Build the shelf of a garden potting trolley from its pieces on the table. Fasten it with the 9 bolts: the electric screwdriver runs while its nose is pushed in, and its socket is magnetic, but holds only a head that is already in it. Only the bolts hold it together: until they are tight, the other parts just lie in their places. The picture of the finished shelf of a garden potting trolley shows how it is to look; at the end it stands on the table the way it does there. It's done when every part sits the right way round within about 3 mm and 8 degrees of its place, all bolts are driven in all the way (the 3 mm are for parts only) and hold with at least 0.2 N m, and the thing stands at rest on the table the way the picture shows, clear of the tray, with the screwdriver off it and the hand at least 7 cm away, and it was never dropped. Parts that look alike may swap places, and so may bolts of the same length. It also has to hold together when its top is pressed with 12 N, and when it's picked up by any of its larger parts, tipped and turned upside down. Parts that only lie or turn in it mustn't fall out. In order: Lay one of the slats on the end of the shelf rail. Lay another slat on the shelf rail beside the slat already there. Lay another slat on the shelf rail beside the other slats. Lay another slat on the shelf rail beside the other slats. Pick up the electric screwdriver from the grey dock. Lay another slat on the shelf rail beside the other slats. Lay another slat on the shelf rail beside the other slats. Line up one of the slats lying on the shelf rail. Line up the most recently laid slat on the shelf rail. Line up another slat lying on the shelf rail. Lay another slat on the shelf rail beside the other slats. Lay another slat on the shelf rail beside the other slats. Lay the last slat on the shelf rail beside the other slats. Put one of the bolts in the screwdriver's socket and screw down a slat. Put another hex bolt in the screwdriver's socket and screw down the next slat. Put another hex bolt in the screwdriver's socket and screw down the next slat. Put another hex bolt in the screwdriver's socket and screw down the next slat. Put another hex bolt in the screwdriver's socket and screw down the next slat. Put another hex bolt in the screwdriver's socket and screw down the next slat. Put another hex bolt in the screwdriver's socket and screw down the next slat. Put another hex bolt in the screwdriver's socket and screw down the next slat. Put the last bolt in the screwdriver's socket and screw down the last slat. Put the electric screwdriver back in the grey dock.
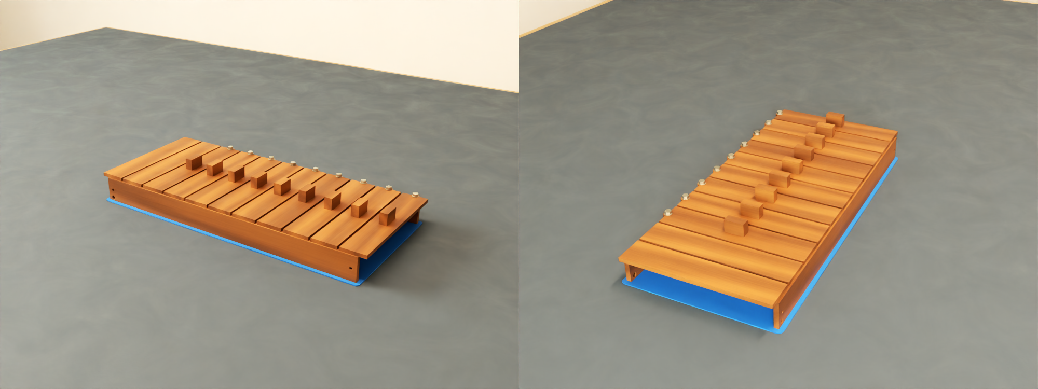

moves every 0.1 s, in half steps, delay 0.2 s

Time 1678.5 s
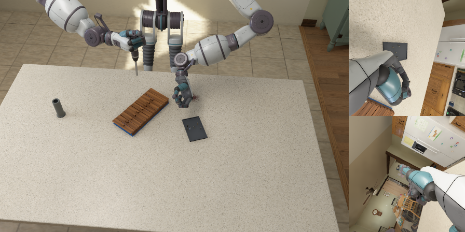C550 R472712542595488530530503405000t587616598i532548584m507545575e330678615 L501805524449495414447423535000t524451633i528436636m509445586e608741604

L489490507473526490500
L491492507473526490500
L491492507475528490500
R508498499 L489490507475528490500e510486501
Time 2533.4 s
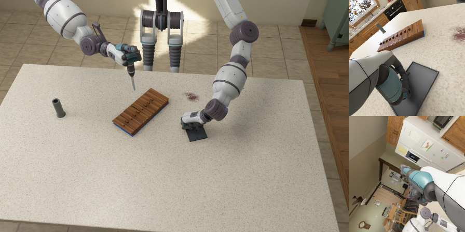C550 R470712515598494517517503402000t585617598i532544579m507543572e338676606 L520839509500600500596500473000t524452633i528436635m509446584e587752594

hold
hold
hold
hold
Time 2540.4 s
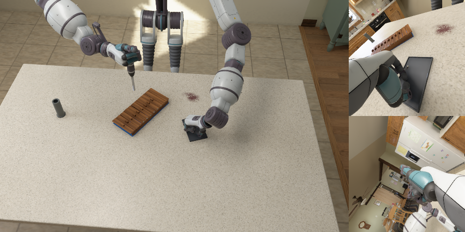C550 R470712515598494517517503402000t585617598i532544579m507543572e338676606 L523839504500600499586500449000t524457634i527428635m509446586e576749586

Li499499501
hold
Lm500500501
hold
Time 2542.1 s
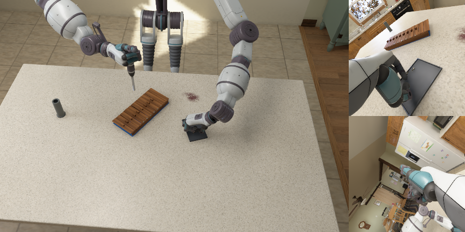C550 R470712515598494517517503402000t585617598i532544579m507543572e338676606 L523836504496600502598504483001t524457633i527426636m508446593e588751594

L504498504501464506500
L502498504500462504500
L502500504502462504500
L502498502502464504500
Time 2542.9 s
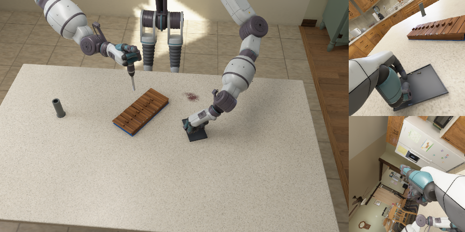C550 R470712515598494517517503402000t585617598i532544579m507543572e338676606 L524836505490599502592508538001t524457633i527426636m508446593e602753607

L502500504500464504500e526490522
L502500504500462504500
L502496502502462504500
L502500504502464504500
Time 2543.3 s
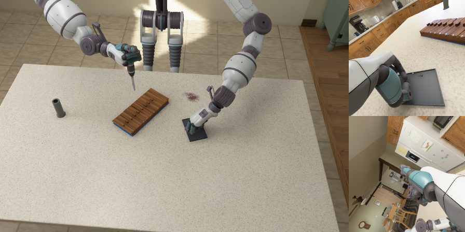C550 R470712515598494517517503402000t585617598i532544579m507543572e338676606 L525836506487599502578509562001t524457633i527426636m508446593e608752612

L502500502502464504500
L500500504502464504500
L500498504502464502500
L502500504502462502500
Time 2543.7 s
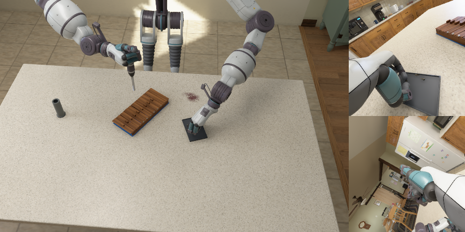C550 R470712515598494517517503402000t585617598i532544579m507543572e338676606 L525836506484599500557509582001t524457634i527426636m508446593e611752616

L502500502500462502500
L502500502500464502500
L502500504502464502500
L502500504502462502500
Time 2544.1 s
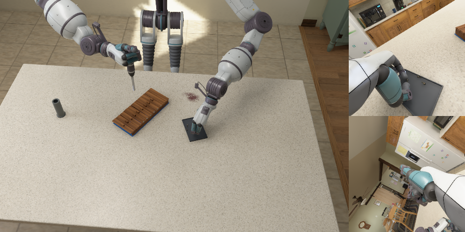C550 R470712515598494517517503402000t585617598i532544579m507543572e338676606 L526835506482598497532509594001t524457634i527426636m508446593e611758622

L500500504502462502500
L502500504502462502500
L500500504502464502500
L500502504504464502500e471532511
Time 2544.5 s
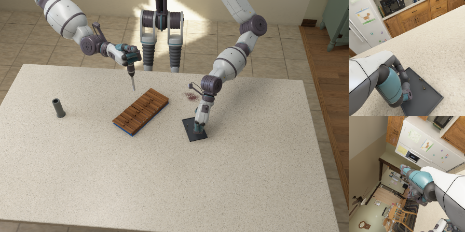C550 R470712515598494517517503402000t585617598i532544579m507543572e338676606 L526835507481598494505507600001t524457634i527426636m508446593e606766628

L500502504504462502500
L500500502504462502500
L500500504504464500500
L500500504502464500500
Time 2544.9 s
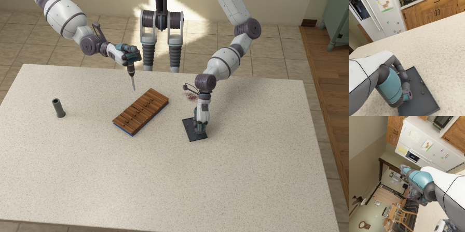C550 R470712515598494517517503402000t585617598i532544579m507543572e338676606 L527835507480598491477504597001t524457634i527426636m508446593e600773632

L500502504502464502500
L500502504504464502500e462524497
L500502504504470500500
L500500502504480500500
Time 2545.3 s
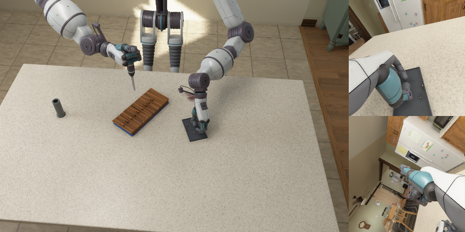C550 R470712515598494517517503402000t585617598i532544579m507543572e338676606 L527835508481597487451502587001t524457634i527426636m508446593e592780633

L500502502502488500500
hold
L498502502
hold
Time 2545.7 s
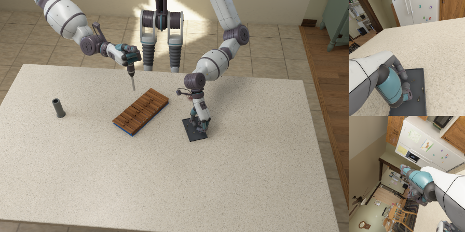C550 R470712515598494517517503402000t585617598i532544579m507543572e338676606 L527835508482597486438500578001t524457634i527426636m508446593e587783633

hold
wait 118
L500500500
L498502496500498500500
L495506490
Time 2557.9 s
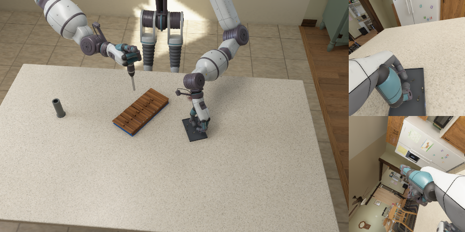C550 R470712515598494517517503402000t585617598i532544579m507543572e338676606 L527835508482597486437500578001t524457634i527426636m508446593e587783633

L493508487500496500500
L491508487
L493508489500498500500
L497510492
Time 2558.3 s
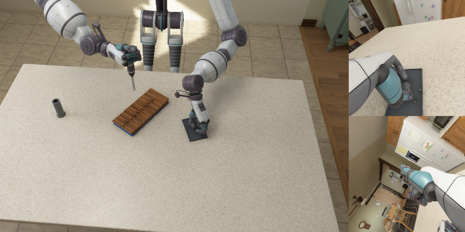C550 R470712515598494517517503402000t585617598i532544579m507543572e338676606 L526837506482597486436499576001t524457634i527426636m508446593e584784631

L500510498
L500508500
L500508500
L500508500
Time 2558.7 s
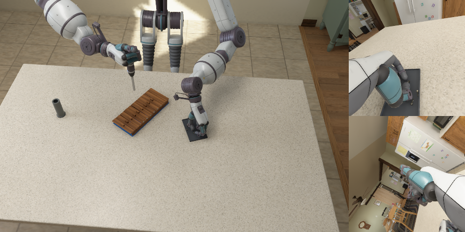C550 R470712515598494517517503402000t585617598i532544579m507543572e338676606 L525839505482597486435499576001t524457634i527426636m508446593e582785630

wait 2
Li500500499
hold
Li500501500
hold
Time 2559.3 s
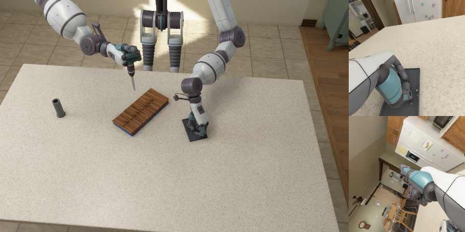C550 R470712515598494517517503402000t585617598i532544579m507543572e338676606 L525840505482597486435500576000t524457633i527426635m508446593e582785630

hold
hold
Lt500501501
Li500499500
hold
hold
hold
Lt499502501
hold
hold
Lt499502502
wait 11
Lt500497500i500504500
Lt500496500i500505500
Lt500496500
Lt500497500i501505500
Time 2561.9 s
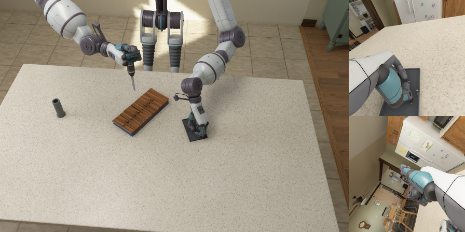C550 R470712515598494517517503402000t585617598i532544579m507543572e338676606 L525839505482597486435500576000t524457633i527426635m508446593e582785630

Lt500497500i501505500
hold
Lt500497501
Lt500497501
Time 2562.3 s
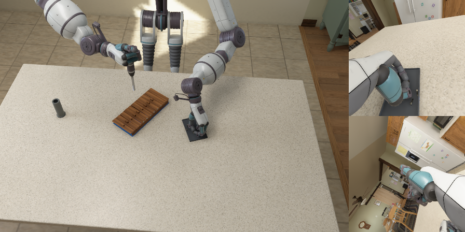C550 R470712515598494517517503402000t585617598i532544579m507543572e338676606 L525840505483597486435500576000t524452633i528433635m508446593e582785630

Lt500500499i500502499
Lt500498498i500505497m500500497
Lt501497498i501506497m500501496
Lm500500496
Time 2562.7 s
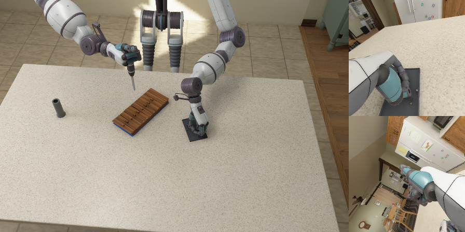C550 R470712515598494517517503402000t585617598i532544579m507543572e338676606 L525840505483597486435500576000t524450633i528434636m508446593e582785630

Lm500500496
Li500503498m500500496
Lt500498499i500502499m500500496
Lm500500497
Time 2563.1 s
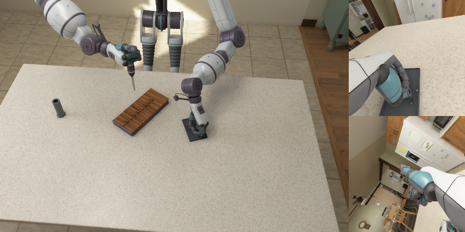C550 R470712515598494517517503402000t585617598i532544579m507543572e338676606 L525840505483597486435500576000t524451633i528436635m508446588e582785630

Lm500499498
hold
Lm500499499
L500498502m500500499
L500492502
L502484502t500499499i500501499
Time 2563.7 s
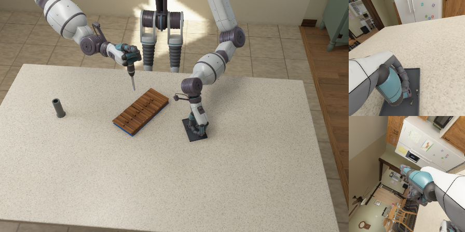C550 R470712515598494517517503402000t585617598i532544579m507543572e338676606 L525840505483597486435500576000t524451632i528435635m508445583e582785630

L504474504t500499500m500500501
L506474505e514490497
L504478504i500501500m500500502
L502486502
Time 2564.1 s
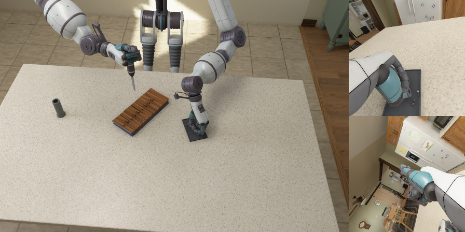C550 R470712515598494517517503402000t585617598i532544579m507543572e338676606 L526836505483597486435500576000t524451632i528435635m509445583e583784630

L500496502m500500502
L500500502
hold
Lm500500501
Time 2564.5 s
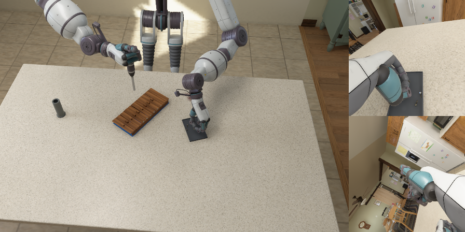C550 R470712515598494517517503402000t585617598i532544579m507543572e338676606 L526833506483597486435500576000t524451633i528435635m509445585e584783630

hold
L500500500
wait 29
Lt501498499
hold
hold
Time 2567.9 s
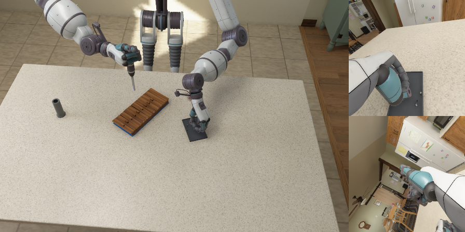C550 R470712515598494517517503402000t585617598i532544579m507543572e338676606 L526833506483597486435499576000t524451633i528435635m509446586e584783630

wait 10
L500498500
L498478500
L496454500500500502500
L486450501495504512500
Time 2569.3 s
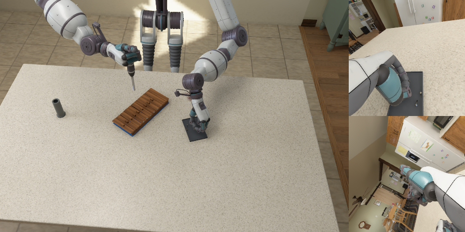C550 R470712515598494517517503402000t585617598i532544579m507543572e338676606 L526833506483597486435499576000t524451633i528435635m509446586e584783630

L472462504492508525500
L466472507491510531500e518502525
L464472503489510533500
L460474505489510535500
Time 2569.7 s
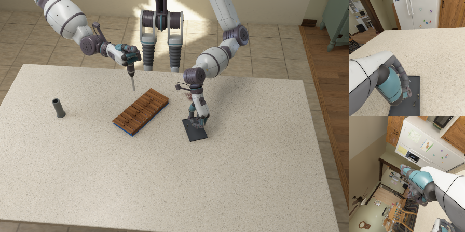C550 R469712515598494517517503402000t585617598i532544579m507543572e338676606 L522824506473595484438496578000t525451633i528435635m509446586e586783632

L458476506489512535500
L458478504487512535500
L460478503487510535500e510504525
L460480505489510535500
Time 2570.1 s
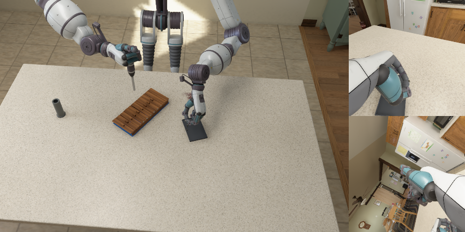C550 R470712515598494517517503402000t585617598i532544579m507543572e338676606 L513818507450584480446488583000t525451633i528435635m509446586e589784637

L460478503487512535500
L460478503487512535500
L460480503489510535500
L460480503489510535500
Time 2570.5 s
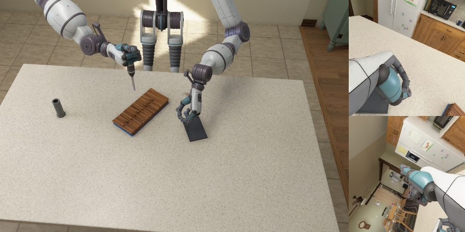C550 R470712515598494517517503402000t585617598i532544579m507543572e338676606 L503812508429567478457484589000t525451633i528435635m509446586e590785642

L458480504487512535500
L458480504487512535500
L458480502489510535500
R508498499 L456480502489510535500
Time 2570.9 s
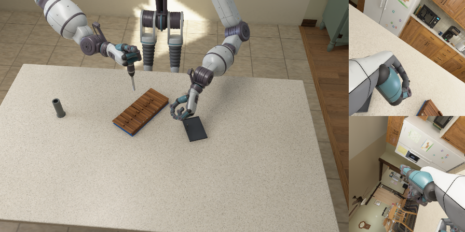C550 R470712515598494517517503402000t585617598i532544579m507543572e338676606 L493807508413545480469482593000t525451633i528435635m509446586e591785644

R518498498 L454478504487512535500t500499499e545444440
R526500498 L456480502489510531500
R532500497 L476488498494506523500
R534502497e518502480 L484498499495504516500
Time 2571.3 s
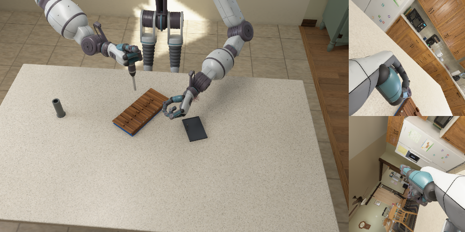C550 R471712515598494517517503402000t585617598i532544579m507543572e339676605 L482801509403519485482484597000t525451633i528435635m509446586e596779637

R534498497500500502500 L488496499495504516500
R544498496 L478488502494508521500e505428419
R556498497 L468484503492510525500
R552498498 L468486503492510521500
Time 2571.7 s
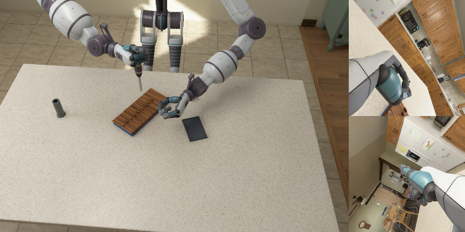C550 R478712514598494517518504402000t585617598i532544579m507543572e342677601 L477798509401503487487487598000t525451632i528435635m509446586e604761618

R538500499 L476492502495508514500
R518498498 L488494501497504508500
Lt500499500
hold
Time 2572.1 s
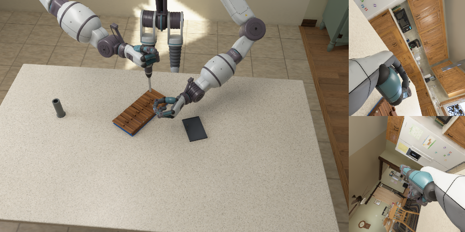C550 R489712513598494518518504402000t585617598i532544579m507543572e347681596 L471795510401488494495490599000t525451632i528435635m509446586e600756608

hold
hold
L500500500
hold
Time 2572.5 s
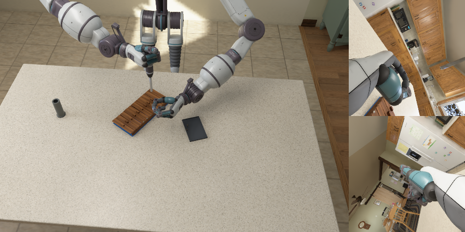C550 R489712513598494517517504402000t585617598i532544579m507543572e347682596 L471794510401487494495491600000t524451633i528435635m509446586e599756607

hold
R500498502
hold
hold
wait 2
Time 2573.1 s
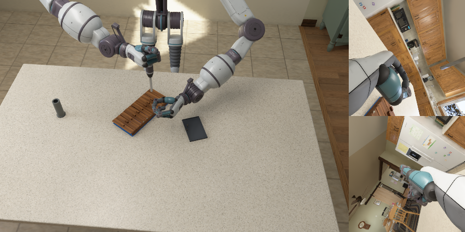C550 R490712513598494517517504402000t585617598i532544579m507543572e347682596 L471794510401487494495491599000t524451633i528435635m509446586e599756607

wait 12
Li500502499
hold
hold
hold
hold
hold
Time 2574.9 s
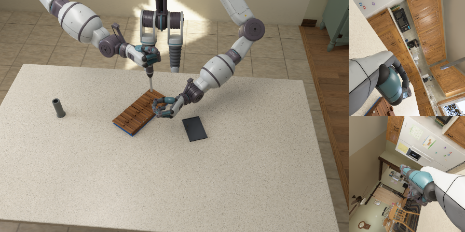C550 R490712513598494517517504402000t585617598i532544579m507543572e347682596 L471794510401487494495491599000t524451633i528435635m509446586e599756607

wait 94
R500502500500502502500
R498508498498508500500
R496520498498516498500
R492532499498522498500e483580517
R490536497496526496500
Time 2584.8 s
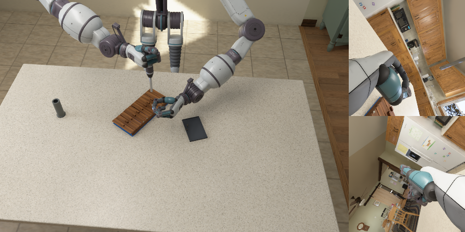C550 R490713513599494515515503401000t585617598i532544579m507543572e347685597 L471794510401487494495491600000t524451633i528435635m509446586e599756607

R492538497496530496500
R494546495496532496500
R494546495496532496500
R496544496498526498500
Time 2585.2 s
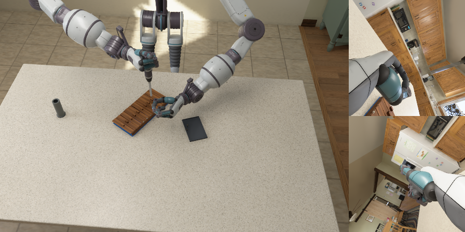C550 R487721511600491496496501400000t585617598i532544579m507543572e344699599 L470794510401487494495491599000t524451633i528435635m509446586e599756607

R498536496500518498500
R498526498
R500520500
R500508500
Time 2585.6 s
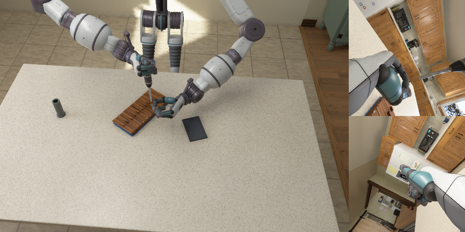C550 R486730509597488478478500403000t585617598i532544579m507543572e347702597 L471794510401487494495491599000t524451633i528435635m509446586e599756607

hold
hold
hold
hold
hold
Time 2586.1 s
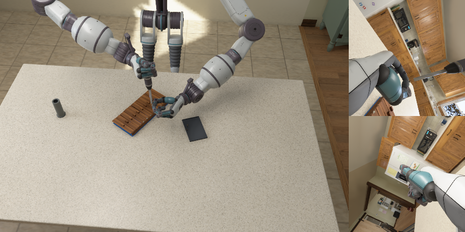C550 R486732509597488477477500403000t585617598i532544579m507543572e348704597 L471794510401487494495491599000t524451633i528435635m509446586e599756607

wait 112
R500500500
R500506502
R502512502
R500512500
R500508500 L500498500
R500504500
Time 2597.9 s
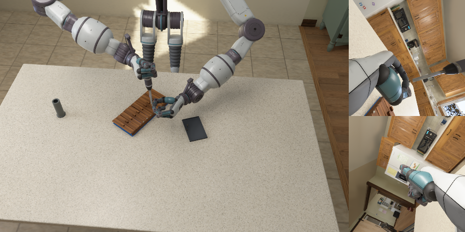C550 R486734509597488477477500403000t585617598i532544579m507543572e348705597 L471794510401487494495491599000t524451633i528435635m509446586e599756607

R500502502
hold
R500500500
R500502498
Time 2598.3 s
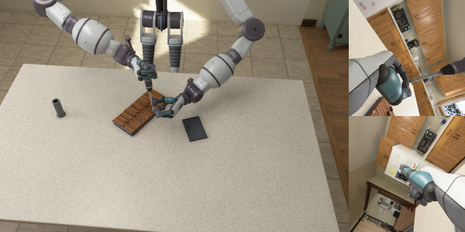C550 R486735509597488477477500403000t585617598i532544579m507543572e348706597 L471794510401487494495491599000t524451633i528435635m509446586e600756607

hold
hold
hold
hold
